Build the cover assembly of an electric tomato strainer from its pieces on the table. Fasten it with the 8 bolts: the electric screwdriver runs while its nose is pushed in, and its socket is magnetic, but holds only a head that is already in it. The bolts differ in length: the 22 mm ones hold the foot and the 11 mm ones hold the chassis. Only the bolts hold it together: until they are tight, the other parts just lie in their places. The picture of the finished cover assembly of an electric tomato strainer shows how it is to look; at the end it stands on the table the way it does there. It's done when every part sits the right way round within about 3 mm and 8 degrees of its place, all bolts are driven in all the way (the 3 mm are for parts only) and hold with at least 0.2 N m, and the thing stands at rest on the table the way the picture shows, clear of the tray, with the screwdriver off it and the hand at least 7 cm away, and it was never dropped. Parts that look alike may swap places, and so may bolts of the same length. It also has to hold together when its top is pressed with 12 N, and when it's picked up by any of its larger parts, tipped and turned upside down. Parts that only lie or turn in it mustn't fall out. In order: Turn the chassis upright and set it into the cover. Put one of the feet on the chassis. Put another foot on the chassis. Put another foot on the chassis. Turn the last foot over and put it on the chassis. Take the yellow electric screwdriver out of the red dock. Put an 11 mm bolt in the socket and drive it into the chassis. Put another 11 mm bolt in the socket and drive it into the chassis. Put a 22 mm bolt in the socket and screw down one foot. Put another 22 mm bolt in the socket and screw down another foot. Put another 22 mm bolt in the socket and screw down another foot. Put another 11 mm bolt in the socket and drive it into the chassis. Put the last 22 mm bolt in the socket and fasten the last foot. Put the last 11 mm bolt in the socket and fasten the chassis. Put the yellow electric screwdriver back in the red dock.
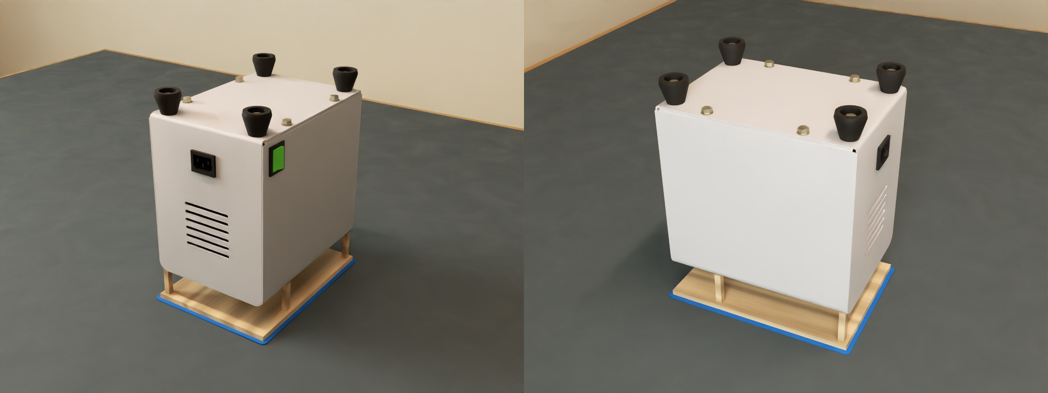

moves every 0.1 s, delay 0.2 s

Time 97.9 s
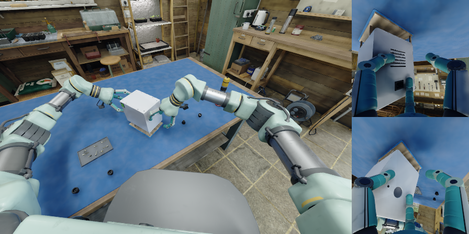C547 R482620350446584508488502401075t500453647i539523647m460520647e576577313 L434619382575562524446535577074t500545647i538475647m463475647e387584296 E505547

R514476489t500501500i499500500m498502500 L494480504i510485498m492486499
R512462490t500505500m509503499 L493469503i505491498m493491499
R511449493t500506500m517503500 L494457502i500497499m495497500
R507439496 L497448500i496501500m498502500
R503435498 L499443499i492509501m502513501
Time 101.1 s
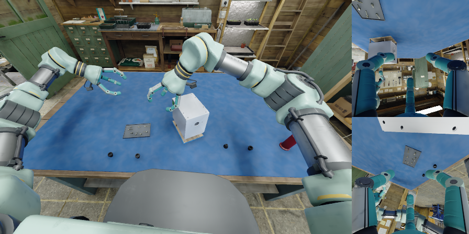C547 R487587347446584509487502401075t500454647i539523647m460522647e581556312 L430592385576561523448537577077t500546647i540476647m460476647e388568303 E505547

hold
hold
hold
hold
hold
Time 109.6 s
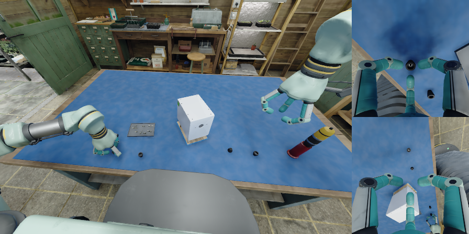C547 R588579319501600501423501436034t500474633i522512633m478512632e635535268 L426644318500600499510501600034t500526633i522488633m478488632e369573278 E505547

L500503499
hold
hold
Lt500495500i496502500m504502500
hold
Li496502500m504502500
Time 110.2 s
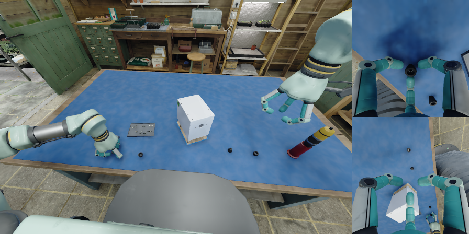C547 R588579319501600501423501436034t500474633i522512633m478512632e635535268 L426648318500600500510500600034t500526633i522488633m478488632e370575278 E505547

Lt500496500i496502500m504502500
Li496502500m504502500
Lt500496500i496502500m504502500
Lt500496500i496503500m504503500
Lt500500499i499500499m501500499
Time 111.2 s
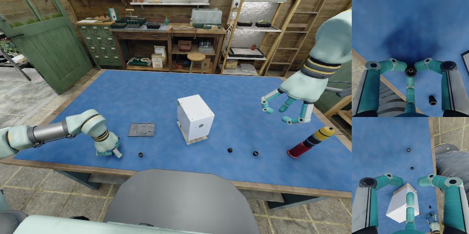C547 R588579319501600501423501436034t500474633i522512633m478512632e635535268 L426648318500600500510500600018t500518632i514492632m486492632e370575278 E505547

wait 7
Li496503498
hold
hold
hold
hold
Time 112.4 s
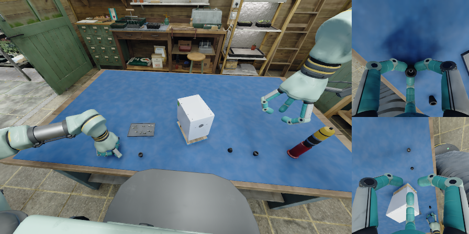C547 R588579319501600501423501436034t500474633i522512633m478512632e635535268 L426648318500600500510500600017t500518632i514492632m486492631e370575278 E505547

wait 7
R501500499 L500498499
R506509498500499500500 L500495499m504503498
R513521498500497500500 L501490499
R517538497500494500500 L503480500
R519552498501492500500 L508469503
R518562498500490500500 L518461509500499500500
R517566498500489500500 L529457516500498500500
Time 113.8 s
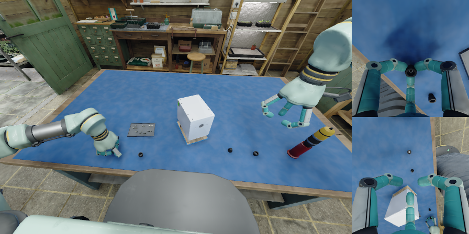C547 R591585319501600501425501434034t500474633i522512633m478512632e637539266 L426645318500600500510500600017t500518632i514492632m486493632e370574278 E505547

R515567497500489500500 L539457523500497500500
R513567497501489500500 L545459527500496500500
R512565497501490500500 L549462529500495500500
R510561497501492500500 L551463528499495500500
R508551497501495500500 L551464529500495500500
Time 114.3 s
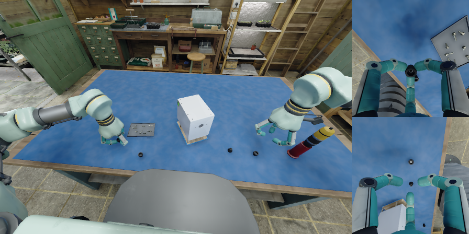C547 R598613318501600500436501423034t500474633i522512633m478512632e641552262 L438628325500600500507500600017t500518632i514492632m486493632e377571290 E505547

R506541497501497500500 L551464530500494500500
R503528497 L552466530500494500500
R501517498 L553468531500493500500
R500508499 L554469532500494500500
L554469533501494500500
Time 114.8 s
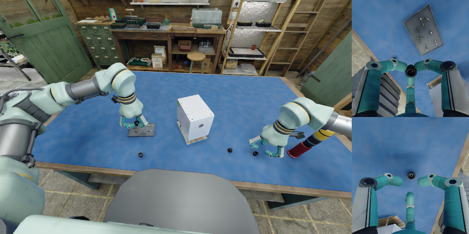C547 R601634317501600501442501418034t500474633i522512633m478512632e641561261 L459614338500600499498501600017t500518632i514492632m486493632e396564310 E505547

L555469533501494500500
L555471532501494500500
L554473532501495500500
L552476532501495500500
L549480530501496499500
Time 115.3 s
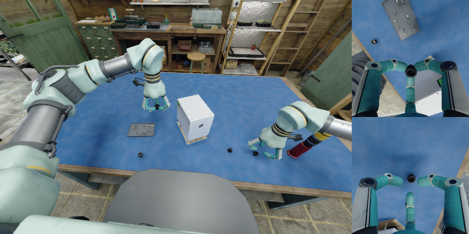C547 R601637317501600501442501418034t500474633i522512633m478512632e641562261 L482601352500600499489501599017t500518632i514492632m486493632e421555322 E505547

L544486527
L536493521
L527499516
L518502510
L510502506
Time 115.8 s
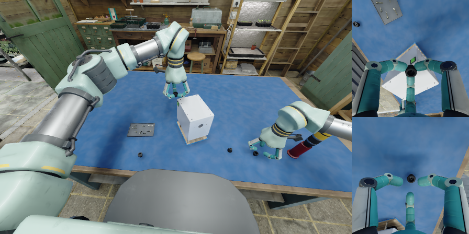C547 R601637317501600501442501418034t500474633i522512633m478512632e641562260 L503594365500600499484501599017t500518632i514492632m486493632e446547326 E505547

L504501502
Li496503497
R499498499
hold
hold
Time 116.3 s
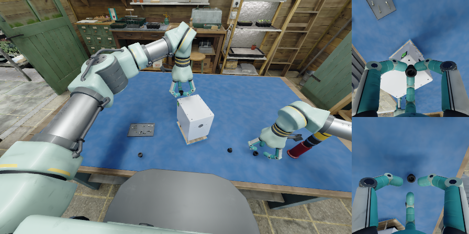C547 R601637317501600501442501418034t500474633i522512633m478512632e641562260 L508595368500600499484501599017t500518632i514492632m486493632e453547326 E505547

hold
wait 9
Li497503498
hold
R499500499 L499499498t500496498
R498503499 L499502498
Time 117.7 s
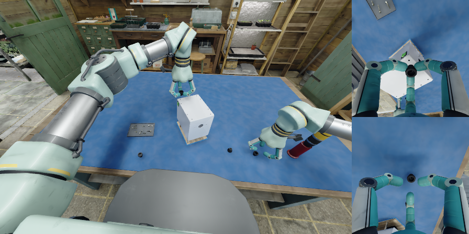C547 R601637317500600501442501418034t500474633i522512633m478512632e641562260 L508595368500600500484500599016t500518632i514493632m486493632e453547326 E505547

R498508498 L498505498501499500500
R497515498e497504506 L497511497
R496521497 L497514496502500499500
R496523498 L498514496i496502498
R497521498 L498512497
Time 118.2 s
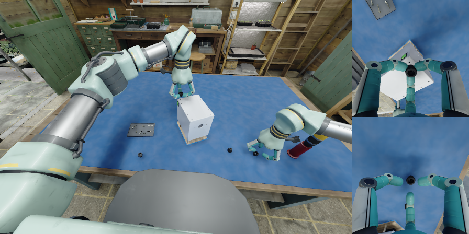C547 R600641317500600501442501418034t500474633i522512633m478512632e641563261 L508598368500600500484500599016t500518632i514493632m486493632e452549326 E505547

R499514499 L499507498501500500500
R500507499500500500500 L499503498
hold
R499500499
hold
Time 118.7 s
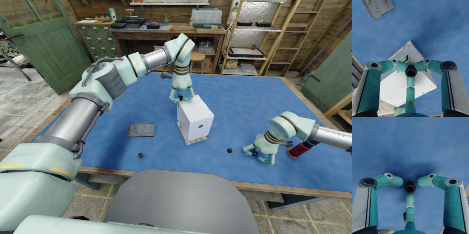C547 R600648316500600501442501418034t500474633i522512633m478512632e640566262 L508602367501600502484498599016t500517632i514493632m486493632e450553326 E505547

Rt500504500i496498500m504498500 L499500499t500498499i498502499m502502499
Lt500499500i499500500m501500500
Rt500504500i496498500m504498500 Lt500501500i501499500m499499500
Rt500504500i496498500m504498500 Lt500503500i502499500m498499500
Ri496498500m504498500 Lt500504500i503498500m496498500
Rt500503500i496497500m504498500 Lt500507500i506497500m494496500
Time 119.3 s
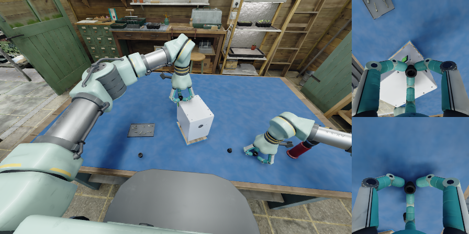C547 R600649316500600501442501418027t500478633i519511633m482510632e640567262 L508603367500600502484498599017t500518632i514492632m486492632e450553326 E505547

Rt500504500i496497500m504498500 Lt500505500i506496500
Rt500504500i496497500m504498500 Li505497501m496497501
Rt500500499i498499499m501499499
Rt500502497i495498496m504497496
Rt500503497i494497495m505497495
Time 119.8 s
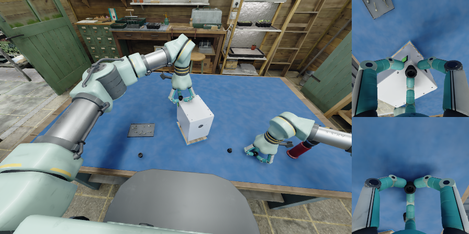C547 R600649316500600501442501418018t500482633i515508634m486509633e640567262 L508603367500600502484498599032t500525632i521488632m480488632e450553326 E505547

hold
Ri496498498m504498498 L499497499
Ri496498498 L499494498
L499489498
L499480498
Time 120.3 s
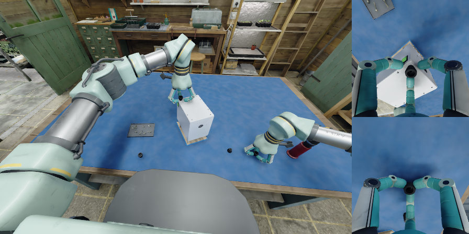C547 R600649316500600501442501418016t500482632i513508632m486508631e640567262 L508603367500600502484498599033t500525632i522488633m479488633e450553326 E505547

L495471496
L486462490500501500500
L474459482500503500500e475478497
L463461474499505500500
L455466467499507500500
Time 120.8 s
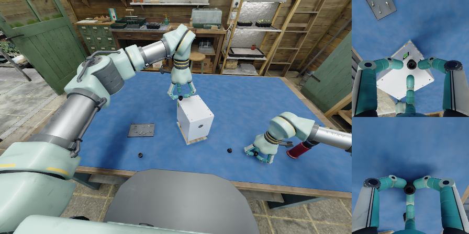C547 R600649316500600501442501418017t500482632i513508632m486508632e640567262 L506594366500600502484498599033t500525632i522488633m479488633e448547326 E505547

L451471463499508500500
L449476461499509500500
L448480460498510501500
L448483460498510501500
L447486460498509501500
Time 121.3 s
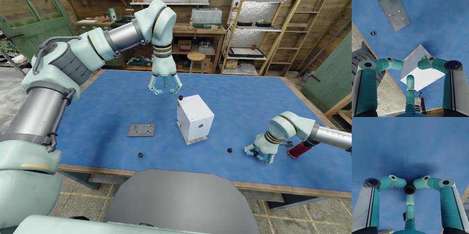C547 R600648316500600501442501418017t500482632i513508632m486508632e640566262 L489580354501600502494498600033t500525632i522488633m479488633e428539322 E505547

L447489461498508500500
L450494462498507500500
L456499467499506500500
L465506474
L476510482e478513488
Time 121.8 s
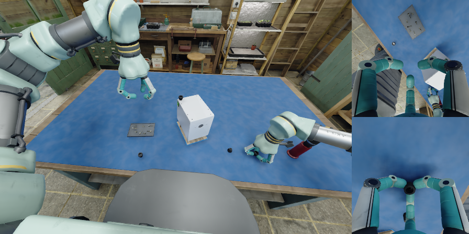C547 R600648317500600501442501418017t500482632i513508632m486508632e640567262 L469575339500600500506500600033t500525632i522488633m479488633e405537313 E505547

L486511489
L493508494
hold
hold
L499500498
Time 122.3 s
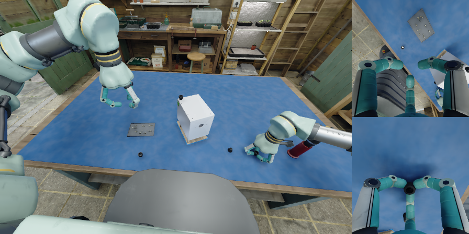C547 R600647317500600501442501418017t500482632i513508632m486508632e640566262 L458578330500600500510500600033t500525632i522488633m479488633e395540307 E505547

Ri496497498
hold
Ri496497497
hold
hold
hold
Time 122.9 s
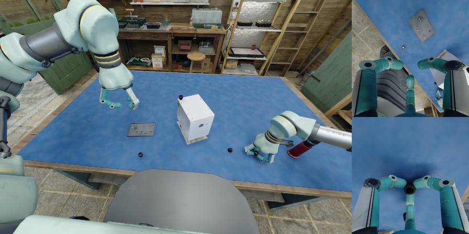C547 R600647317500600501442501418017t500482632i514507632m486508632e640566262 L457578330500600500510500600033t500525632i522488633m479488633e395540307 E505547

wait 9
R499497500 L500502496500501500500
R499494500 L501509491500503500500
R499486500m504497498 L502521485500506500500
R498476500 L503536483500510500500
R494465503 L503549482500514500500
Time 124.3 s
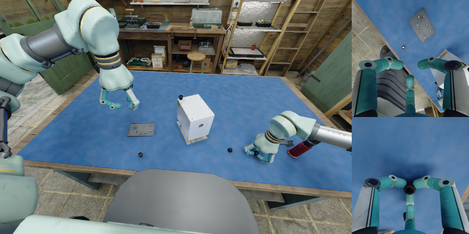C547 R600647317500600501442501418016t500482632i513507632m486508632e640566263 L458579329500600499511501599033t500525632i522488633m479488633e395541307 E505547

R486455509500501500500e495480513 L502556482500517500500
R477450516500502500500i497498498 L502559482500518500500
R469449524500503500500 L502559483500520500500
R464453530499504500500 L501560483500520500500
R460456533499505500500 L500559484500519499500e496539495
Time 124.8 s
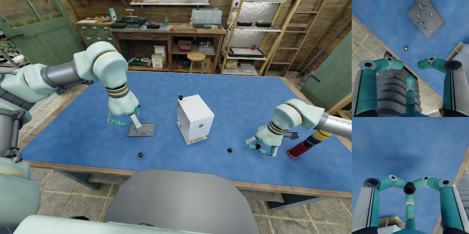C547 R596634320500600501442501419016t500482632i513507632m486507632e639561265 L459600322499600500530501595033t500525632i522488633m479488633e392554307 E505547

R458459536500506500500e468480547 L500557485500517499500
R456462537500506500500 L499554487500513499500
R455462539500506500500 L500545490500510500500
R453466539500506500500 L499538492
R452468540500507500500 L500527495501503500500
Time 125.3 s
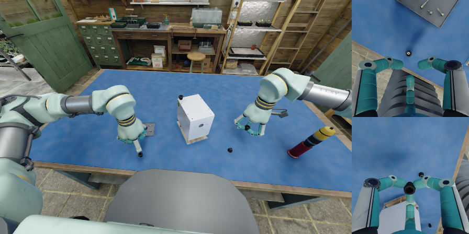C547 R580615334500600501436501423016t500482632i514507632m486507632e629552282 L460624316500600499554501584033t500525632i522488633m479488633e391568305 E505547

R452468540501507500500 L499517498
R452469540501506500500
R452472540501506500500 L499503499
R451475541501505500500
R450480541500505500500
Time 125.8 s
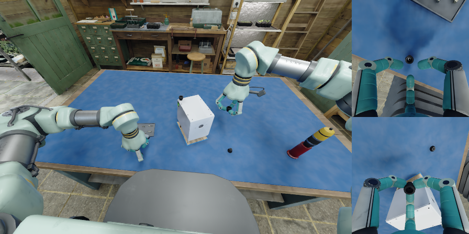C547 R561602351501600501429501430016t500482632i514507632m486507632e609544300 L459637315499600500558500581033t500525632i522488633m479488633e391575303 E505547

R450484539500504500500
R454489536501503500500
R460493531501502500500
R469500524m504498497
R478504516501501500500
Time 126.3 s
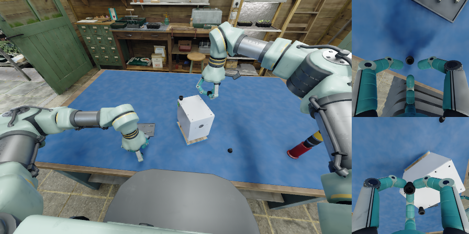C547 R540594368501600500424500435016t500482632i514507632m486507632e582539312 L459637314500600500558500581033t500525632i522488633m479488633e391575303 E505547

R487505510
R494503505m504498498
R498501502
hold
hold
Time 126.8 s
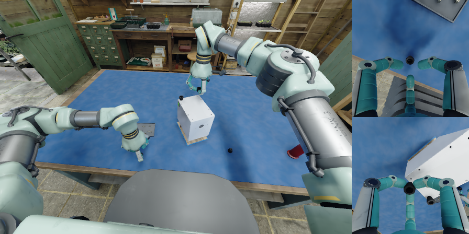C547 R530596376501600500423501436016t500482632i514507632m487508631e567541315 L460637314500600500558500581033t500525632i522488633m479488633e391575303 E505547

hold
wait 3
Rm504497498
hold
hold
hold
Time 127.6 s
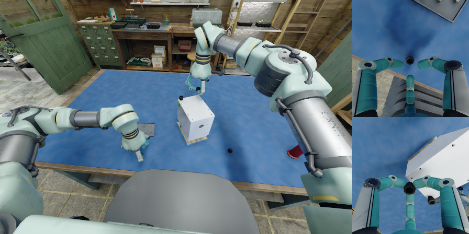C547 R530596376501600501423501436016t500482632i514507632m487508632e566541315 L459637314500600500558500581033t500525632i522488633m479488633e391575303 E505547

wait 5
Rt500503498
R500500498 L500500499
R500503497 L500503499
R499507497500500499500 L500510499
R499511496 L500518499
R498514496501500499500 L500523500
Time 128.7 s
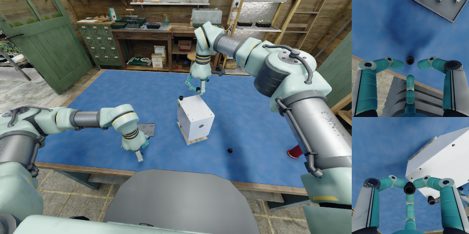C547 R530596376501600501423501436016t500482632i514507632m487507632e566541315 L459637314500600500558500581033t500525632i522488633m479488633e391576303 E505547

R499514496501500499500 L500524499500500500500
R500510498 L500520499
R501506498 L500513499
Rt500501499i498499499m502498499 L500506499
Rt500499500i499500500m501500500
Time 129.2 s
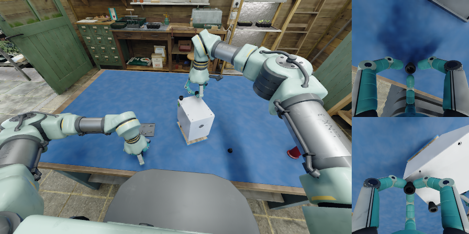C547 R529602375503600501423503436016t500482632i514507632m487507632e567544316 L459646314500600500558501581033t500525632i522488633m479488633e391581302 E505547

Rt500499500i501501500m499501500
Rt500497500i503502500m497502500 L501499499
Rt500496500i504502500m496502500
Rt500494500i507504500m493504500
Rt500496500
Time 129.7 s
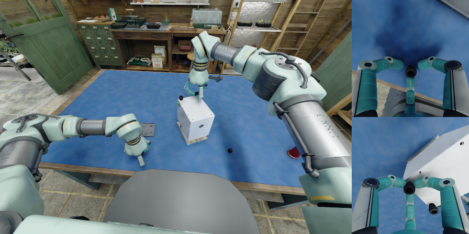C547 R529603375503600501423503436019t500480632i515508632m485508632e567545316 L459648315500600500558500581033t500525632i522488633m479488633e391582301 E505547

hold
Ri502502501m498501501
hold
Lt500494500i495502500m504503500
hold
Li495502500m504503500
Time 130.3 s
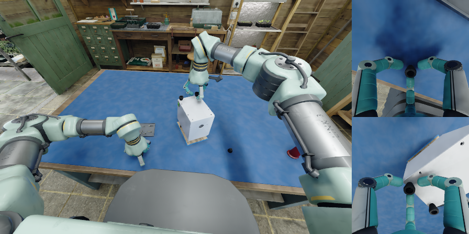C547 R529603375503600501423503436034t500475632i522512633m478512633e567545316 L459648315500600500558500581033t500525632i522488633m479488633e391582301 E505547

Lt500497500i496503500m505502500
Lt500497500i496503500m505502500
Li496503500m505502500
Lt500496500i495503500m505503500
Lt500500499i498501498m502501498
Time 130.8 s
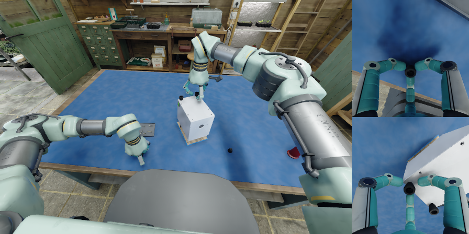C547 R529603375503600501423503436034t500475632i522513633m478512633e567545316 L459648315500600500558500581020t500518632i516491633m485491633e391582301 E505547

Lt500498498i495502496m505503496
Lt500497497i495503495m506503495
Lt500497498m505503496
Li496502498
R501495498
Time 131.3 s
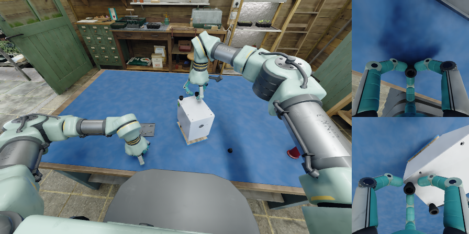C547 R529603375503600501423503436034t500475632i522513633m478512633e567545316 L459648315500600500558500581016t500518632i514492632m487492632e391582301 E505547

R501490498
R502481497
R503471495 Lm504502498
R511464488
R524461478
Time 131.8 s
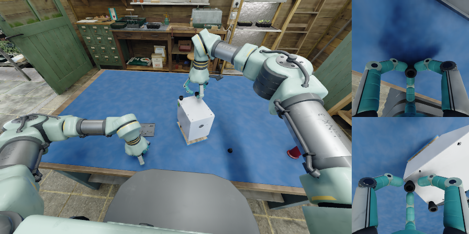C547 R529600375503600501423503436034t500475632i522513633m478512633e567543315 L459648315500600500558500581016t500517632i514492632m487493632e391582301 E505547

R536464467
R543469458
R546474453
R547478452499500501500
R547481452
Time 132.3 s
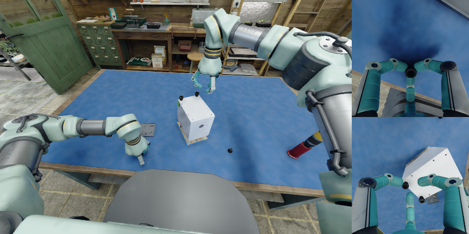C547 R539586366503600502423503436034t500475632i522513633m478512633e582533310 L459648315500600500558500581016t500517632i514492632m487493632e391582301 E505547

R548484452
R549485452
R550486451499500501500
R550488450
R550492449
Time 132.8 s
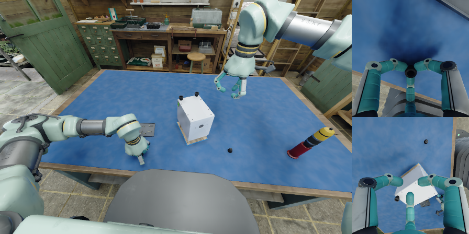C547 R559578347502600502423503436034t500475632i522513633m478512633e607529297 L459648315500600500558500581016t500517632i514492632m487493632e391582301 E505547

R547496451
R544500455 Li496503498
R536504462
R528508471
R518509480
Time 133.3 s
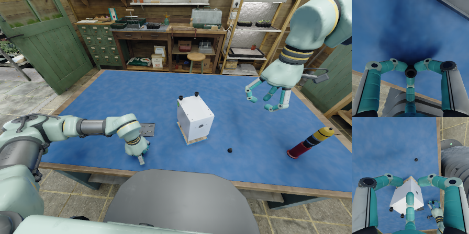C547 R579575327501600502423502436034t500475632i522513633m478512633e627529277 L459648315500600500558500581016t500517632i514492632m487493632e391582302 E505547

R511508488 Lm504503497
R505505494
hold
hold
hold
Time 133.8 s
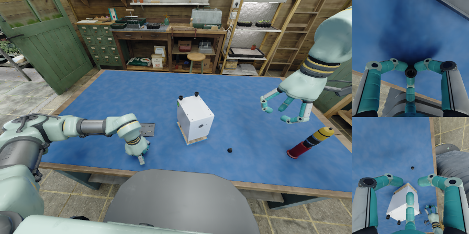C547 R588579319501600501423501436034t500475632i522513633m478512633e634533268 L459648315500600500558500581016t500517632i514493632m487493632e391582302 E505547

Lm504502498
hold
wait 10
R498500499 L500498499
R493506500500498500500 L499495499
R488515502500495500500 L500490499
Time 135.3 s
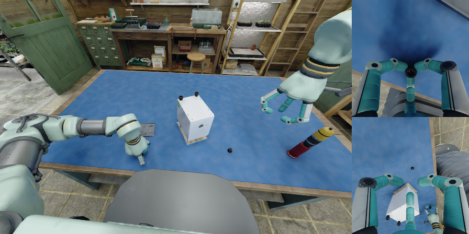C547 R588579319501600501423501436034t500475632i522513633m478512633e634533268 L459648315500600500558500581016t500518632i514493632m487493632e391582302 E505547

R483531504500491500500 L501481500
R481544505500488500500 L505472501
R481554504500484500500 L513461504
R483558502500482501500 L523454507
R484558501500480501500 L533451509
